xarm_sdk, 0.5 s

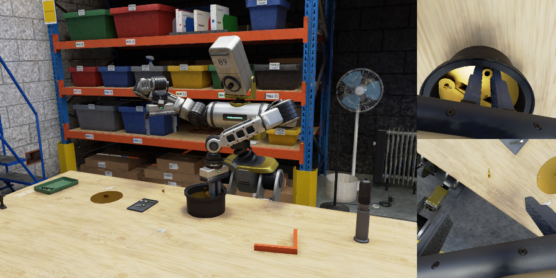R 329 -260 282, -1 0 -100, 76 -65 -1, 110. L 461 52 73, -1 -1 -100, 93 -38 0, 14. Base. Camera 1634 596 602, -88 -42 -23, -43 90 -3
right.set_servo_cartesian([329.2, -260.1, 282.2, -179.7, 0.1, 49.8])
right.set_gripper_position(850)
left.set_servo_cartesian([460.7, 51.7, 73.3, -179.7, 0.4, 67.8])
left.set_gripper_position(105)
base.move(0.0, 0.0, 0.0)

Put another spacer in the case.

left.set_servo_cartesian([460.0, 53.2, 69.6, -179.8, 0.4, 67.8])
left.set_gripper_position(0)
